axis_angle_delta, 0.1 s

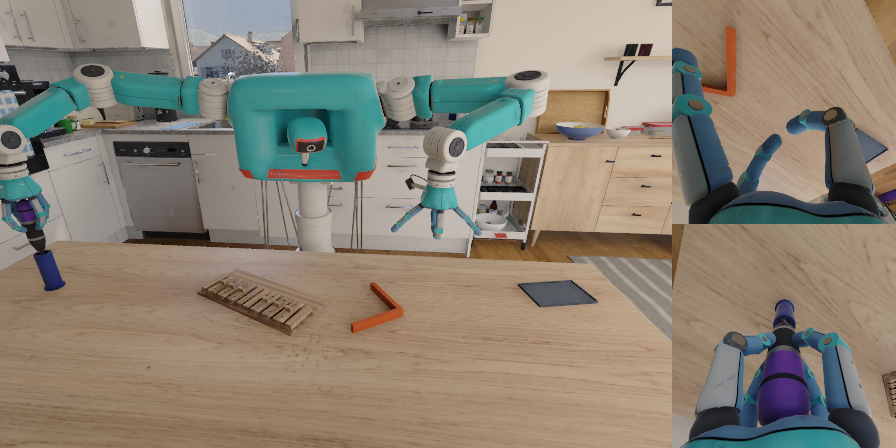R 406 -642 182, 0 -1 -100, 18 98 -1, 29, tips 0 -21 123, 21 0 122, 0 21 122, -20 0 122. L 343 361 165, 0 0 -100, -100 0 0, 12, tips 0 13 111, 96 0 109, 0 -13 111, -96 0 108. Base. Camera 1140 234 535, -91 -12 -40, -13 99 -2

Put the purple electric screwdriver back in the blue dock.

right position: 0.0 0.1 0.0; gripper: 1.4; thumb: -0.1 2.2 -1.2; index: -2.5 0.6 -1.3; middle: -0.6 -3.2 -2.0; ring: 3.2 0.6 -2.0
left position: 0.0 0.0 0.0; gripper: 1.2; thumb: 0.0 0.0 0.0; index: 0.0 0.0 0.0; middle: 0.0 0.0 0.0; ring: 0.0 0.0 0.1
base: 0.0 0.0 0.0
